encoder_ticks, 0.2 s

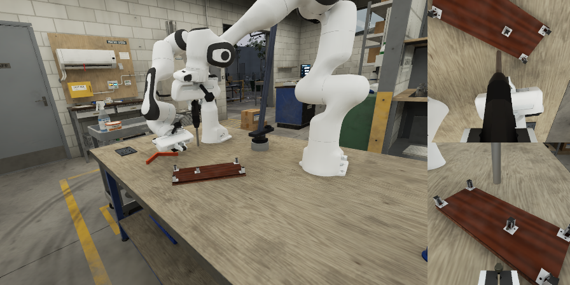R joints -23 23 34 145 84 54 18, 433 -132 857, -7 91 -41, 100 7 0, 2. L joints 2 -8 41 133 23 46 -67, 420 -19 1062, -1 -25 -97, 100 -9 2, 28. Camera 923 667 1168, -62 -72 -30, -74 67 -7
1790,2306,2430,3701,2999,2658,2256,2,2073,1952,2516,3562,2311,2573,1284,28

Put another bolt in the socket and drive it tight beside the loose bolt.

1797,2347,2483,3689,3065,2668,2217,0,2081,1945,2507,3546,2311,2618,1225,0
